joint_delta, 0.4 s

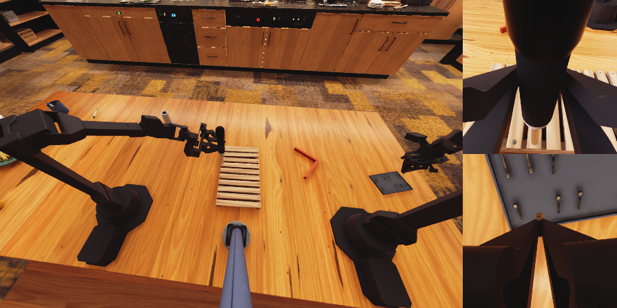R joints -41 9 110 0 61 -50, 337 -714 64, 0 0 -100, -15 99 0, 2. L joints 40 0 127 99 45 57, 300 88 177, 5 -94 -34, -100 -5 1, 29. Camera -87 8 659, 58 6 -81, 11 -99 0

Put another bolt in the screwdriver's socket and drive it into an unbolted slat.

R513465441502587535498 L500500500500500500495
